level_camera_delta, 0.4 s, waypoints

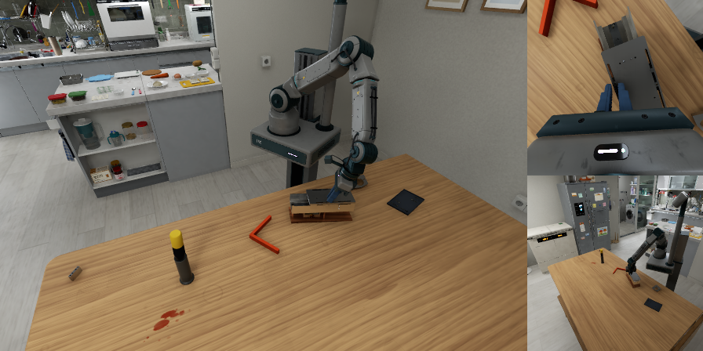R 245 684 789, -34 94 8, 22 0 97, 11. Base. Camera 811, -1 59 81, 100 2 0

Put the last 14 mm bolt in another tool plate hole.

R500451500 B500500500
